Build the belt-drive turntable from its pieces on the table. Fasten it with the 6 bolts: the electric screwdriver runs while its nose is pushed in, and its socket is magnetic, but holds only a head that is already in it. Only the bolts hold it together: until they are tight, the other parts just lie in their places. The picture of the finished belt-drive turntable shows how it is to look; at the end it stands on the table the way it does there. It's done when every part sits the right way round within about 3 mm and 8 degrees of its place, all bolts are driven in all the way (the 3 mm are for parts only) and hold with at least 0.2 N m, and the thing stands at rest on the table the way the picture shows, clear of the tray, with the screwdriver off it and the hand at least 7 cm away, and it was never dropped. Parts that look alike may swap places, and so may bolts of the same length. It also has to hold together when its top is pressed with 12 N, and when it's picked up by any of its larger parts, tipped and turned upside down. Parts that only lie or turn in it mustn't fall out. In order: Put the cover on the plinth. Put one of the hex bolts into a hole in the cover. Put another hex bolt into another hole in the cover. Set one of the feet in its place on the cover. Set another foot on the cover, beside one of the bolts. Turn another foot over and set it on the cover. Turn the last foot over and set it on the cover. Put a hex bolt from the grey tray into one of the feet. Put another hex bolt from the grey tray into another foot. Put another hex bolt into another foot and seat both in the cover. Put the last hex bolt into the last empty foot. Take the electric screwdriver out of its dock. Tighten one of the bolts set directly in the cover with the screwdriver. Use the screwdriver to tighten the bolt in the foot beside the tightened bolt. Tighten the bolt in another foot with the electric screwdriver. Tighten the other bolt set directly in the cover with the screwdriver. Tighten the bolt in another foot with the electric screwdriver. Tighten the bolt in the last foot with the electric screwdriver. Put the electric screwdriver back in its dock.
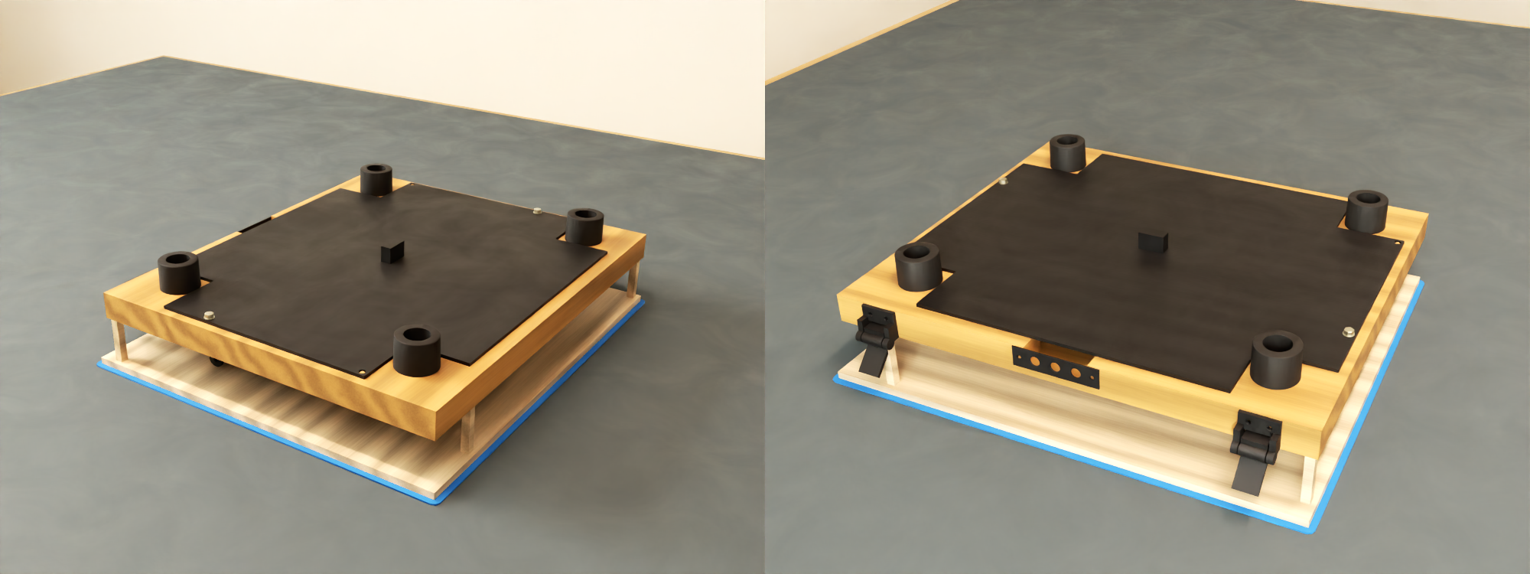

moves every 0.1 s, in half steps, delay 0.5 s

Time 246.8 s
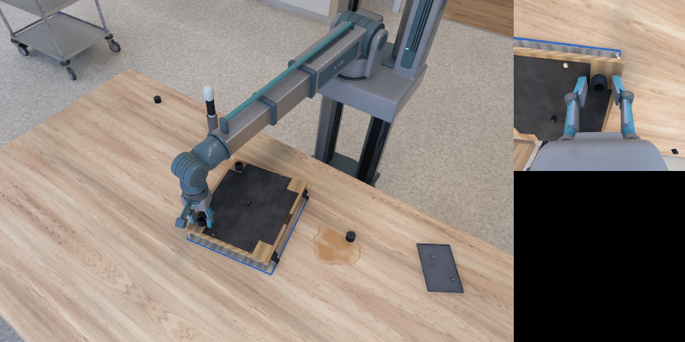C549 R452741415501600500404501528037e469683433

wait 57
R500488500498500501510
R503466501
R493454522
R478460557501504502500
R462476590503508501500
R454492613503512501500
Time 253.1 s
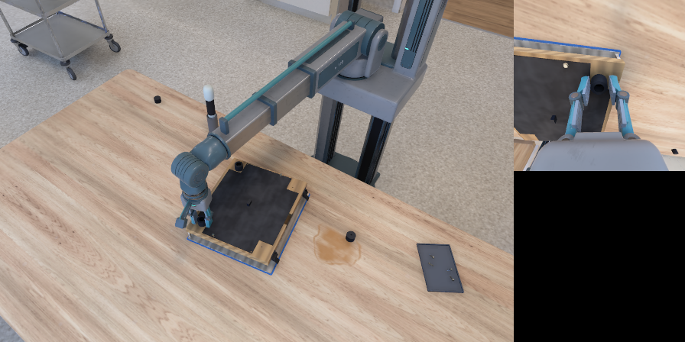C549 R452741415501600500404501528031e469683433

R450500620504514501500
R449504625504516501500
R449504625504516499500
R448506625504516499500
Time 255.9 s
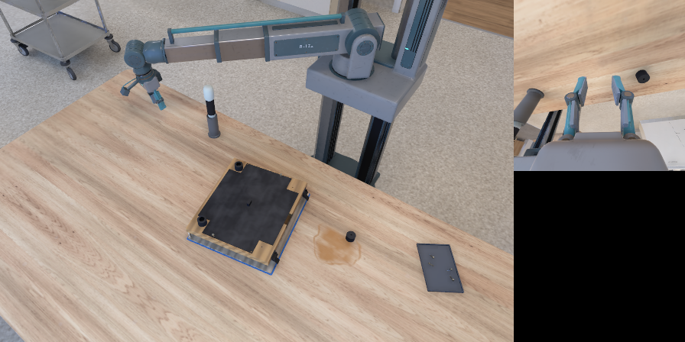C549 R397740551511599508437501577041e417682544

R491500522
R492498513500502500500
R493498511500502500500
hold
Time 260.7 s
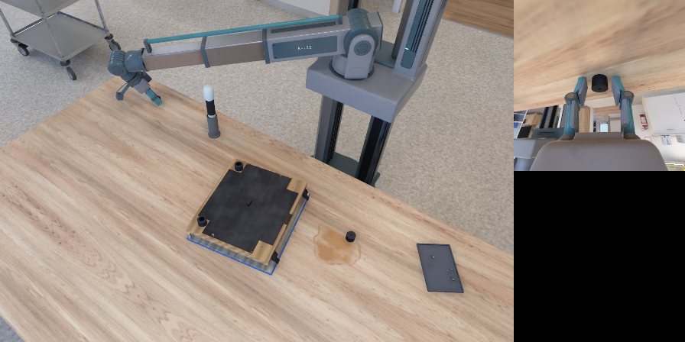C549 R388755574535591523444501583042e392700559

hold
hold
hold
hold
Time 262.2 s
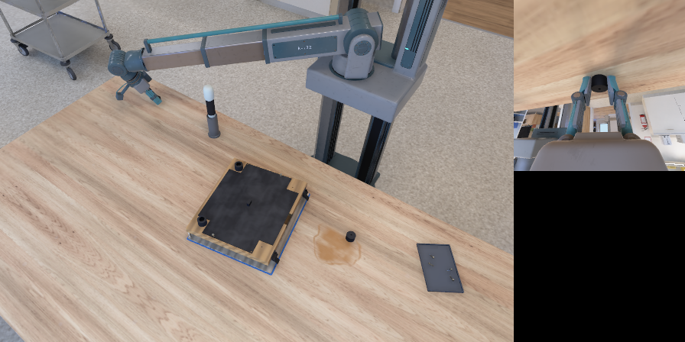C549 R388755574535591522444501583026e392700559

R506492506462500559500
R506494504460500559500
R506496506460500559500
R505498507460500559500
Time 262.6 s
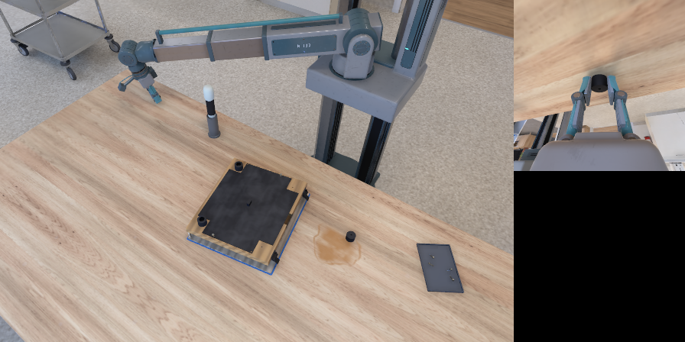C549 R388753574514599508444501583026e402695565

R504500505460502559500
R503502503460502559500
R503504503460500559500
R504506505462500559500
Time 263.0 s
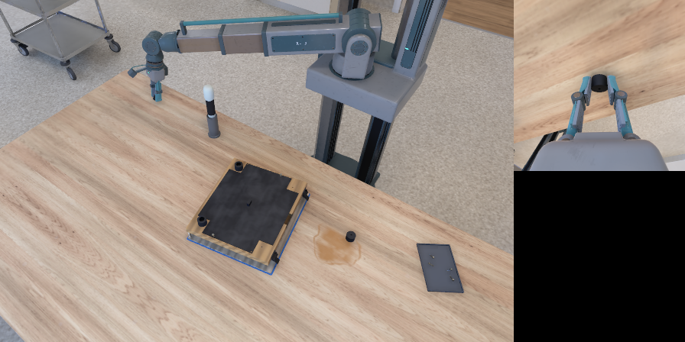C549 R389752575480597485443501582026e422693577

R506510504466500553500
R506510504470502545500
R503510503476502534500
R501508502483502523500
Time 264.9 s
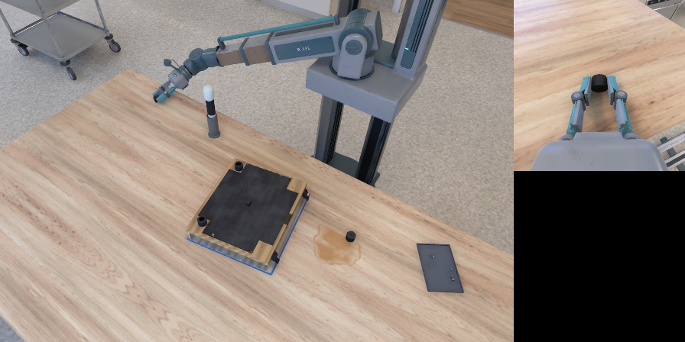C549 R390755575425541448443501582026e456722597

hold
hold
hold
hold
hold
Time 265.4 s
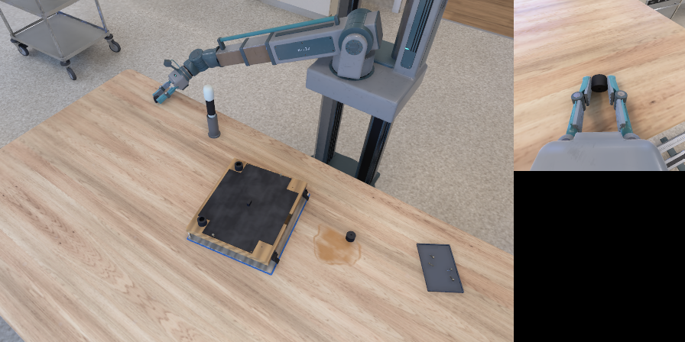C549 R390756575425541448443501582026e456722597

hold
hold
R499500498500500500515
R499500498500500500506
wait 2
R500498500503500497508
R499496498510500486500
R499492496518500474500
R499490496526500461500
R497490497534500452500
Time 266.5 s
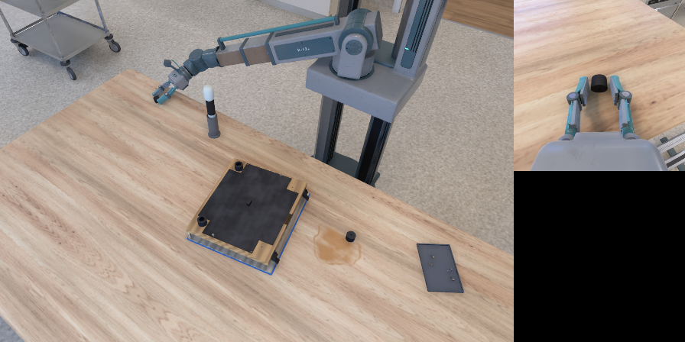C549 R390756575425541448443501582034e455722597

R494490496538500446500
R493492498539500443500
R493494498541502443500
R494496500541502443500
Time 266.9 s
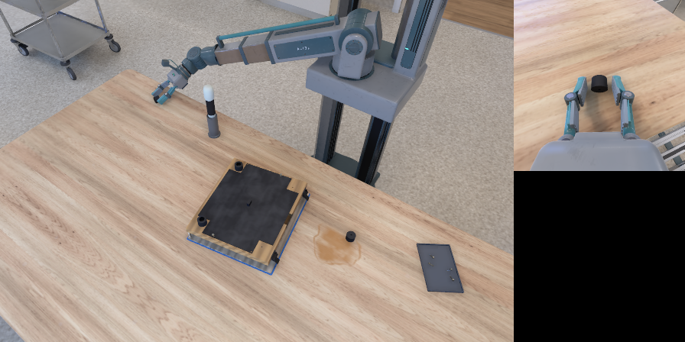C549 R390755575428549450443501582042e454718595

R491496499540502441500
R490498497540500441500
R490502497540500441500
R492504496540500441500
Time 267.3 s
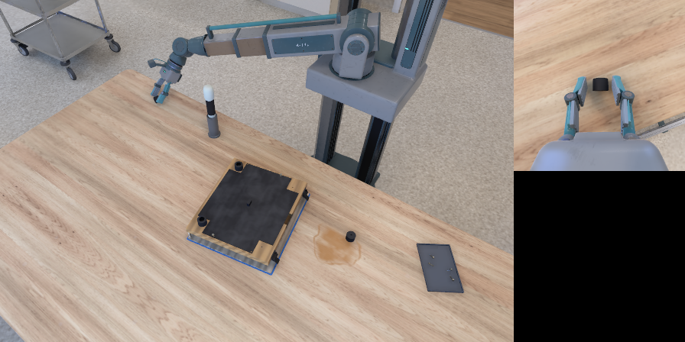C549 R390753574448577463443501582042e443703588

R492506496540500441500
R492508495537500444500
R492510495535500449500
R494510494529500457500
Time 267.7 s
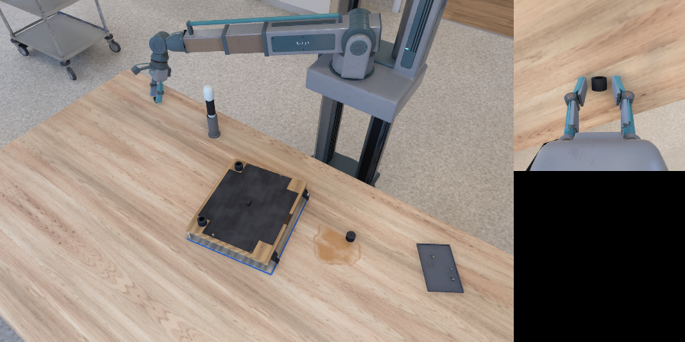C549 R389752574478596484444501583042e425694578

R494508496522500467500
R497504497513500478500
hold
R499502498502500495500
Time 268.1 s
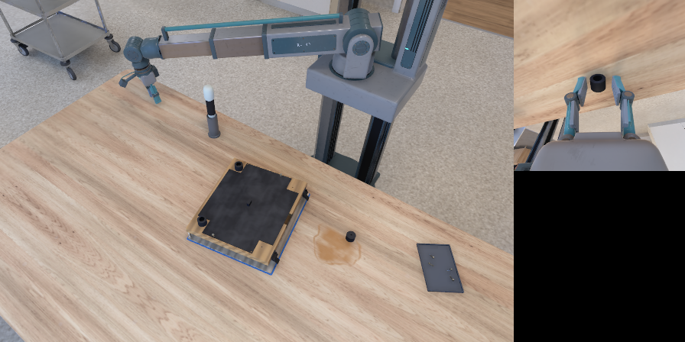C549 R387753574512599508444501583042e405694566

hold
hold
hold
hold
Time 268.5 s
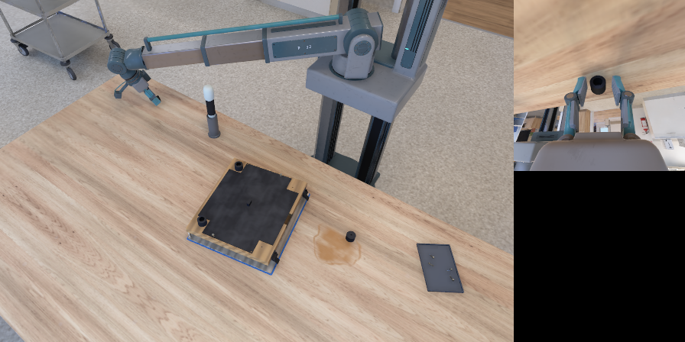C549 R386754573533592522444500583042e392699559

hold
hold
hold
hold
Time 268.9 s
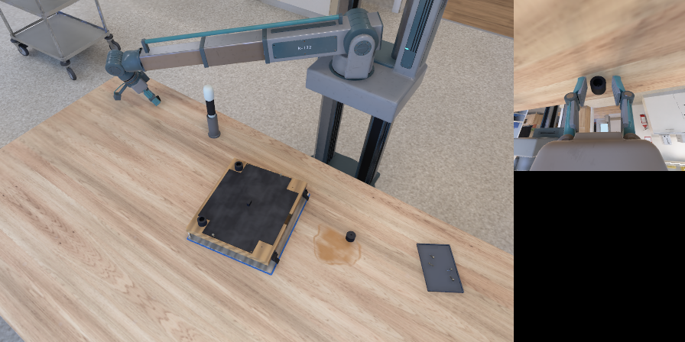C549 R386754573535591523444501583042e391699558

hold
hold
hold
hold
R500500500500500500460
R500500500500500500460
R500500500500500500460
R500500500500500500469
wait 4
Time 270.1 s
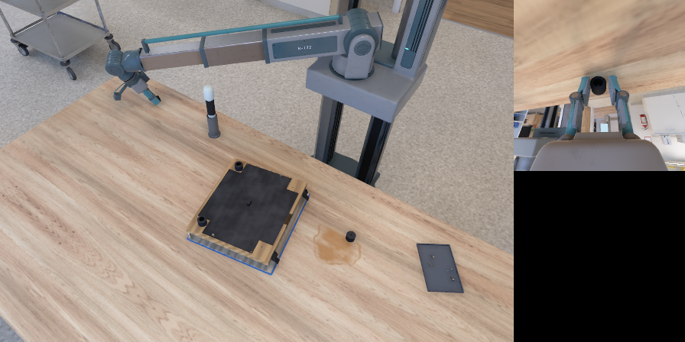C549 R386754573535591523444501583026e391699558

hold
hold
hold
hold
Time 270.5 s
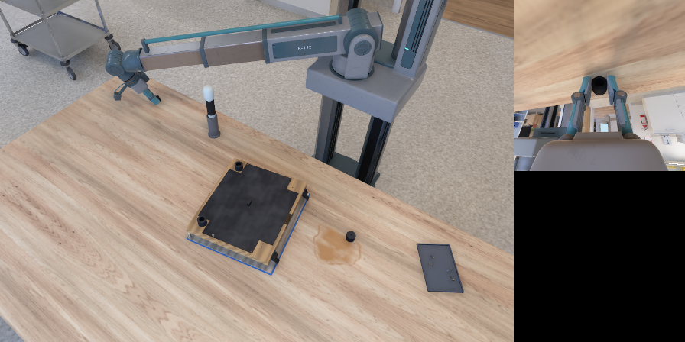C549 R386754573535591522444501583026e391699558

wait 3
R500494500
R501476497494496502500
R507454489489494504500
R522434467482488509500
R536424440476482511500
R548424421472476512500
R553428411471474513500
R554440404468472512500
R558450396467470510500
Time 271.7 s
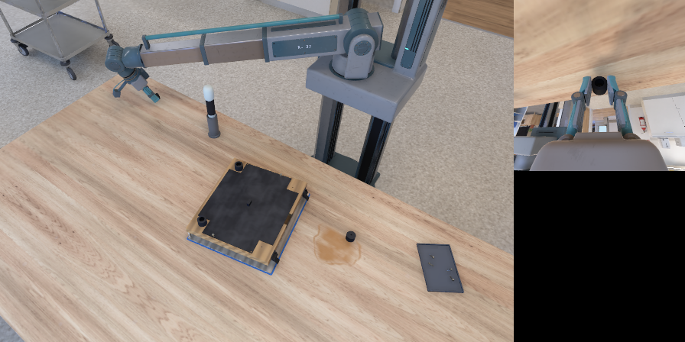C549 R387749572533592520442503582026e392696559

R562464390470470506500
R565474387472470506500
R569484386474470505500
R569488386474470503500
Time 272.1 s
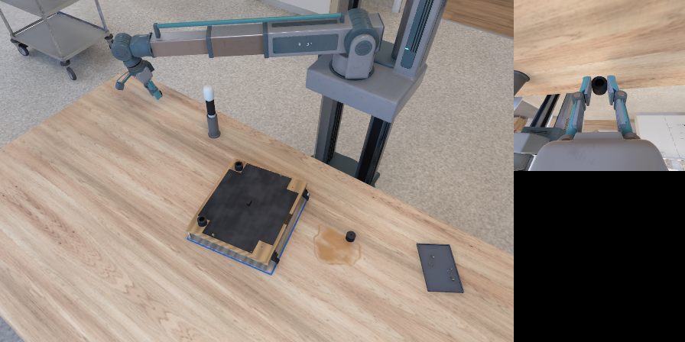C549 R395737558524597508431511572026e404682553

R570492387474468503500
R570496387473468501500
R571498389473468501500
R572498389472468499500
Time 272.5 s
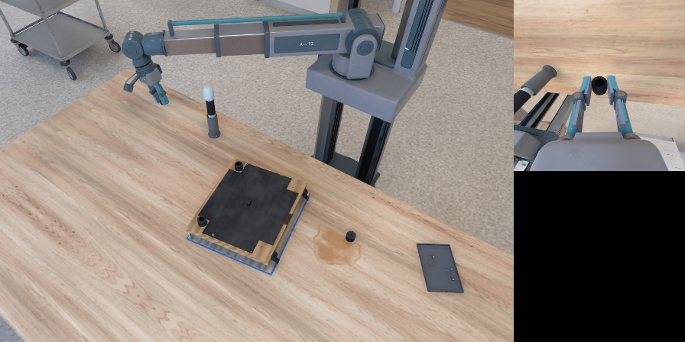C549 R405731539519598495419519555026e418675544

R572494389472468499500
R571494389472468499500
R567496391473468501500
R567500393470468500500
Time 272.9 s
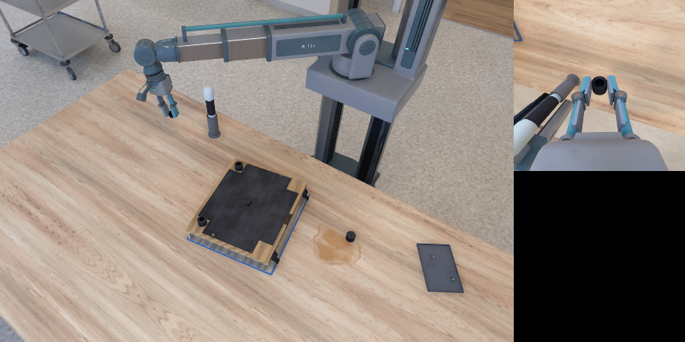C549 R417729519520597484410524535026e430674533

R567502391470468500500
R567502391472468499500
R565500387472468499500
R564500388471468498500
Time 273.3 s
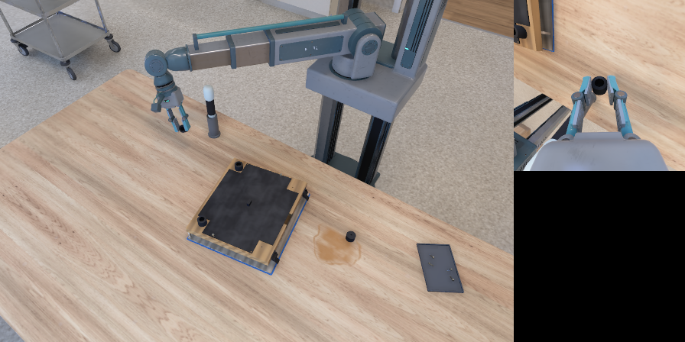C549 R430729500524593473405528513026e440675522

R566500389471468498500
R570500387471468498500
R570498387471470498500
R571496389471470498500
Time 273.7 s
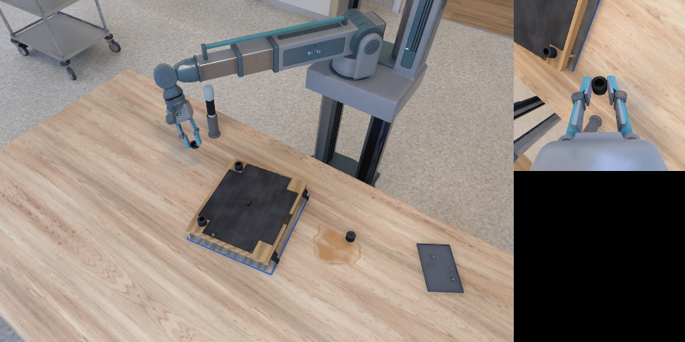C549 R441729480530588463405528490026e448677511

R569496392471470496500
R569498392473472495500
R567500393475472494500
R567502393475474496500
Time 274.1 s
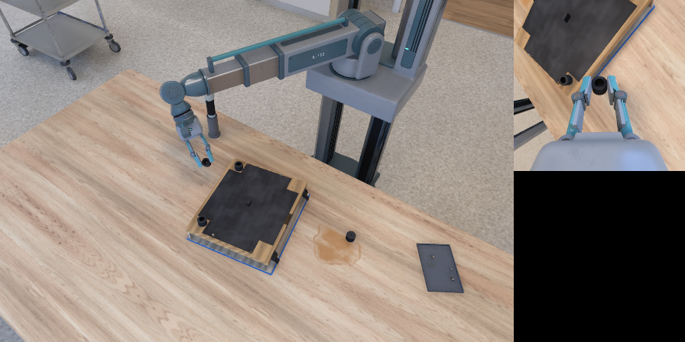C549 R453729460539581455409525467026e453680498

R571502389475474496500
R572504387475474494500
R569506386474474492500
R566512389471476491500
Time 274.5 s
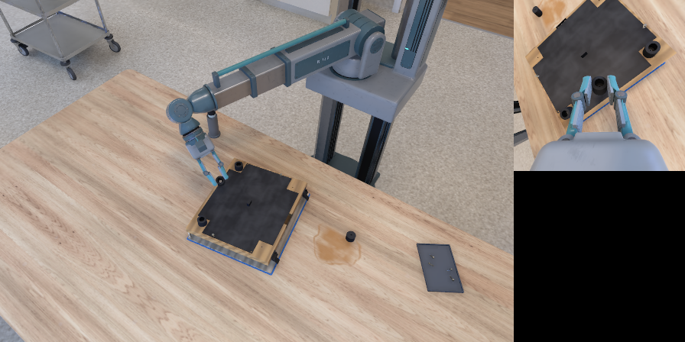C549 R465729441549572450417520448026e459684484

R567514391471478489500
R565516398471480489500
R557524411475482490500
R545532431481486490500
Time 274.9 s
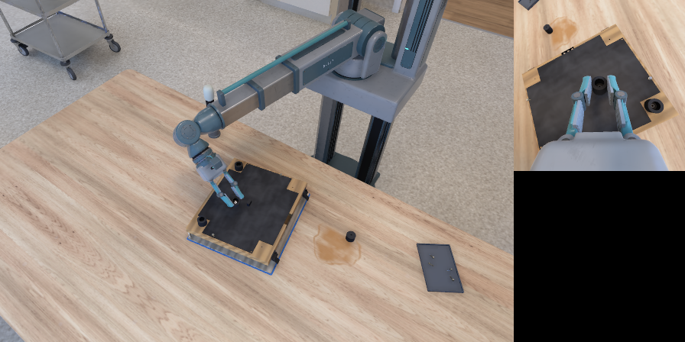C549 R477729421559563449427513433026e464689468

R530536453486492490500
R516534473488496491500
R509522488
hold
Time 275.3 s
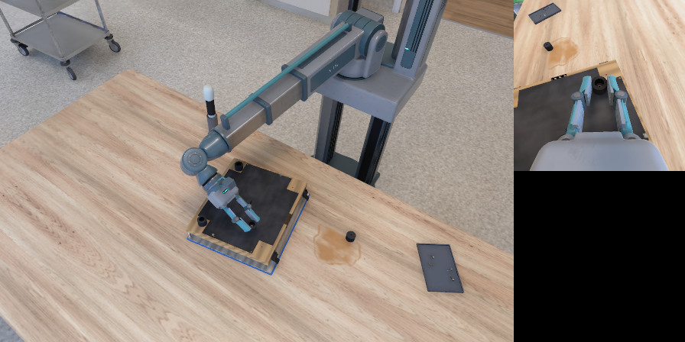C549 R489732403569550448438505422026e468697452

hold
hold
hold
hold
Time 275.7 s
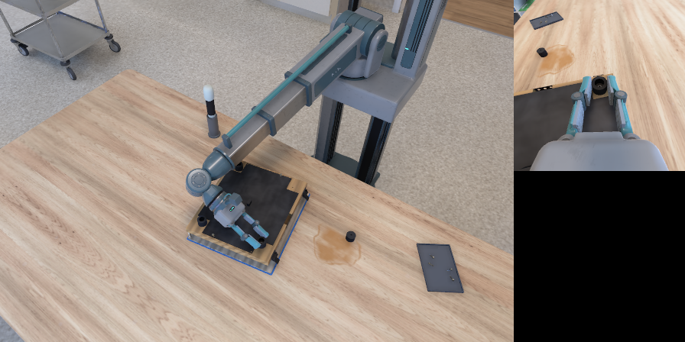C549 R494737394574542448442501418026e470706443

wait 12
R498502501
R498506501
R498508501
R498510501
R498508501
R498506501
R498504501
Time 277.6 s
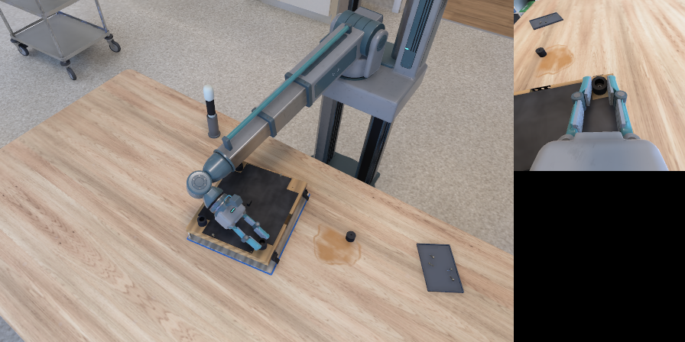C549 R495738394575541447442501418026e470708443

R501504502
hold
R502504499
hold
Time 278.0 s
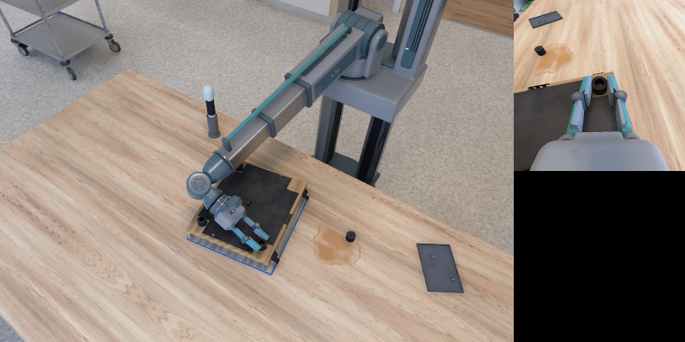C549 R494740394575541447442501418026e469709443

R500500500
hold
hold
hold
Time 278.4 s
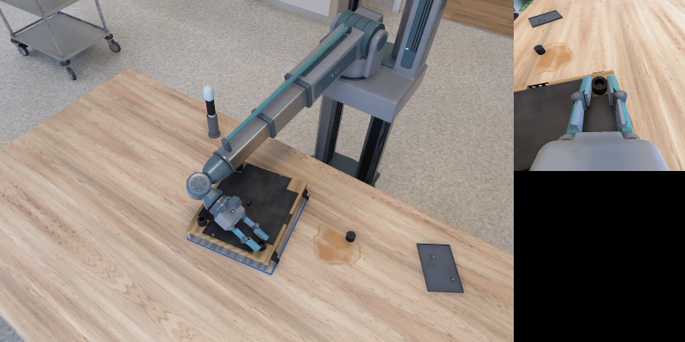C549 R494740395574541447442501418026e469710443

hold
hold
hold
hold
hold
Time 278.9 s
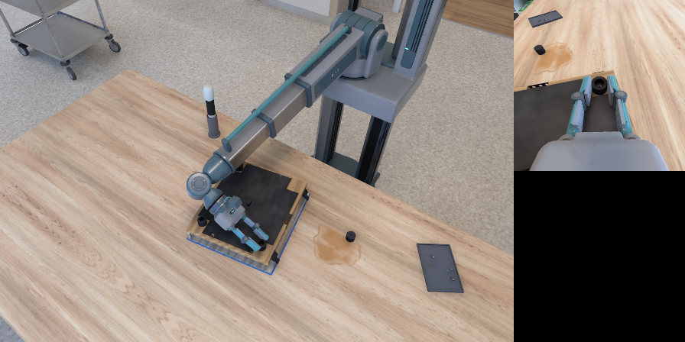C549 R494740395574541447442501418026e469710443

R502500499
R504500499
hold
hold
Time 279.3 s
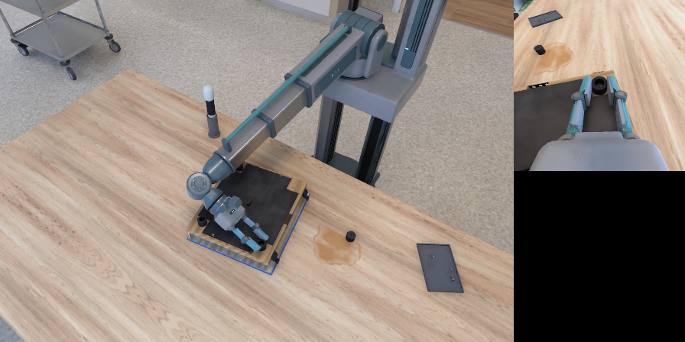C549 R494740395574541447442501418026e469710443

hold
hold
hold
hold
hold
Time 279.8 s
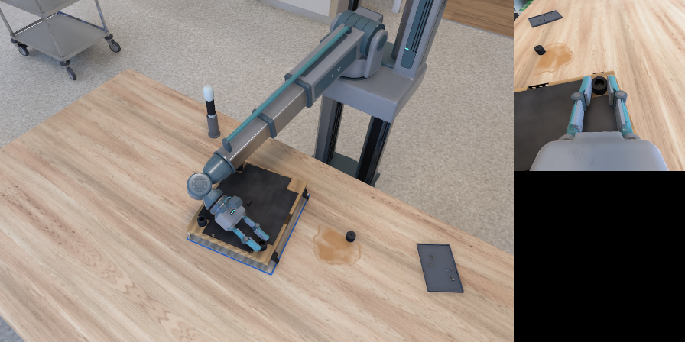C549 R495740394575541447442501418026e470710443

R500500500500500500514
R500500500500500500505
hold
hold
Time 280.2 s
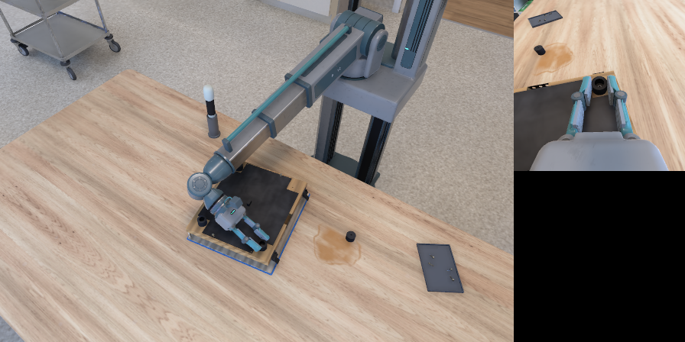C549 R495740394575541447442501418026e470710443

hold
hold
hold
hold
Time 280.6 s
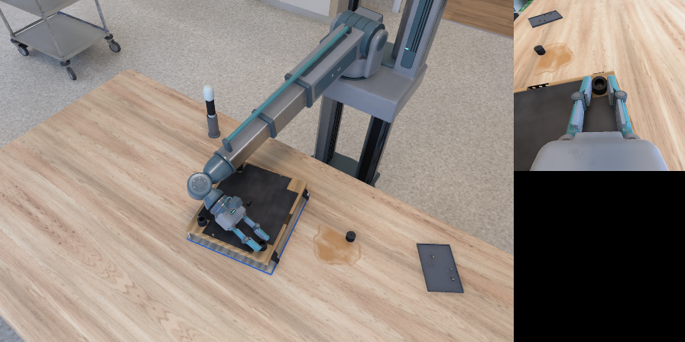C549 R495740394575541447442501418026e470710443

hold
hold
hold
hold
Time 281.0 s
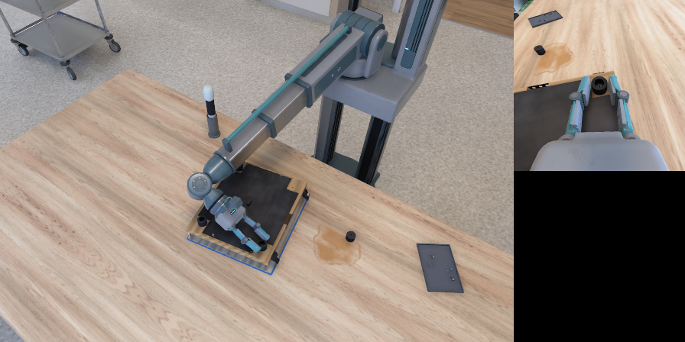C549 R495740394575541447442501418031e470710443

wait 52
R500490500500500500511
R501470497499498503500
R502456499491494512500
R505454502480484526500
R513460506471476538500
R524466506466468546500
R530474506466466546500
R529482504466464546500
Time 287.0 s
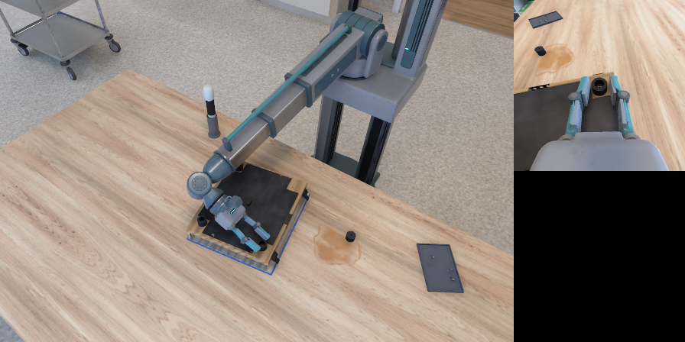C549 R495739394575541448442500418038e470708443

R527488505466462546500
R529494504468458546500
R534494507470456545500
R541496508469456543500
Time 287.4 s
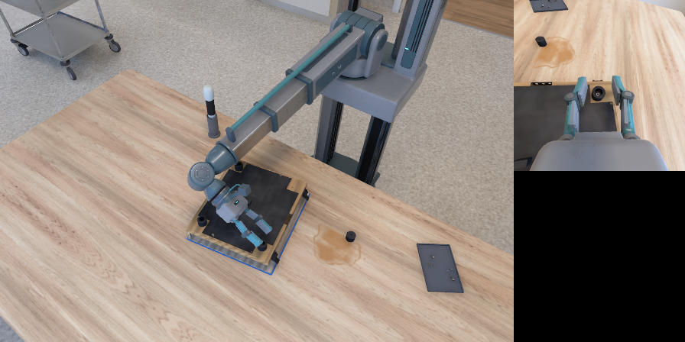C549 R496731395572548450455478413042e473699442

R546496511470454541500
R550496514470452541500
R553496513472450540500
R560496512473450537500
